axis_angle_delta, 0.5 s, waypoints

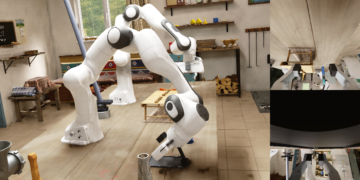R 478 -601 31, -66 23 -71, -32 -95 0, 13. L 531 337 164, -5 -42 -91, 99 -11 0, 60. Camera 720 -1784 579, -26 94 -22, 97 24 -9

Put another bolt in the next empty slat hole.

right position: 0.0 0.1 -1.1; rotation: 0.36 0.71 0.60 0.9; gripper: 0.0
left rotation: -0.94 -0.09 0.31 0.1
